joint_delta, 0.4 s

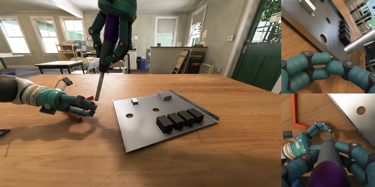R joints 107 34 -61 90 -85 82 8, 477 90 213, -2 35 -94, -33 -88 -33, 20, tips 0 -19 145, 12 18 146, -12 18 147. L joints 58 73 -63 96 -18 41 -146, 467 142 51, 9 -94 -34, -59 -32 74, 0, tips 0 5 129, 12 -5 131, -12 -4 131. Torso joints 421. Base. Head 0 24. Camera 194 0 228, 91 0 -41, 0 -100 0

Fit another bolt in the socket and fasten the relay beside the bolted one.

R500500500500500501500485t500532483i500477490m500473489 Lt500499499i500501499m500501499 E500500
